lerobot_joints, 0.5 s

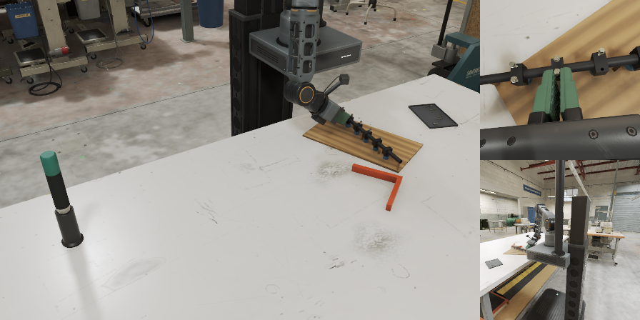R joints 36 56 110 57 61 11, 413 -84 47, 16 80 -58, 99 -15 6, 6. Torso joints 525. Base. Camera 1317 -970 732, -71 41 -57, 50 86 -1
{"j1.pos": 35.8, "j2.pos": 56.1, "j3.pos": 109.5, "j4.pos": 57.0, "j5.pos": 61.1, "j6.pos": 10.8, "grip.pos": 6, "t1.pos": 525.3, "forward.pos": 0.0, "left.pos": 0.0, "turn_left.pos": 0.0}

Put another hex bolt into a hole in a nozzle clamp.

{"j1.pos": 35.9, "j2.pos": 55.1, "j3.pos": 109.9, "j4.pos": 56.6, "j5.pos": 61.4, "j6.pos": 11.4, "grip.pos": 22, "t1.pos": 525.3, "forward.pos": 0.0, "left.pos": 0.0, "turn_left.pos": 0.0}
